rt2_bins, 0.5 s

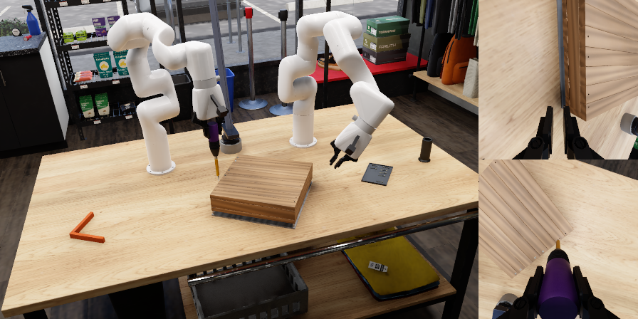R 426 -151 318, 10 4 -99, 27 -96 -1, 36. L 486 285 138, -10 -57 -81, -51 -67 54, 12. Camera 1753 -376 946, -85 20 -49, 26 96 -6

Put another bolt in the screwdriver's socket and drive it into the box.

0 128 125 121 126 128 128 255 127 180 115 181 166 212 228
